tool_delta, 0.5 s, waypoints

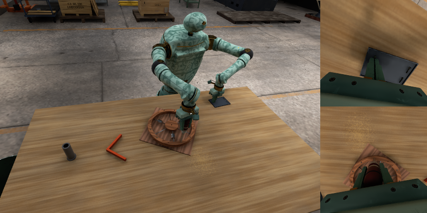R 178 688 621, 4 100 -8, -87 -1 -50, 35. L 480 856 1057, 0 100 0, 90 0 44, 2. Base. Camera 1631, 4 66 75, 100 -6 0

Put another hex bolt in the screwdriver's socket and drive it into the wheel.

R498503504501502500490 L500500502500500500498
